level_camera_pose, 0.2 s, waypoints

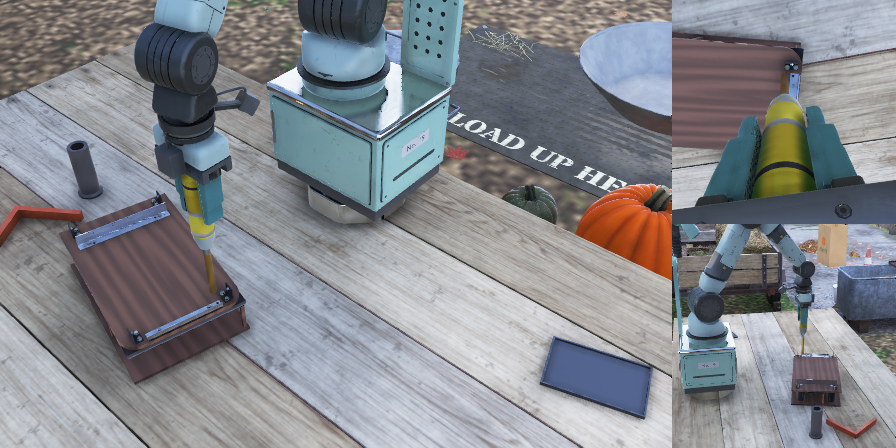R -191 618 748, -1 100 0, 75 1 -66, 36. Camera 871, -1 66 75, 100 1 0
R452654437499600500575501434036

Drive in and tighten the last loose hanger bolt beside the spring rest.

R452655437499600500575501434001
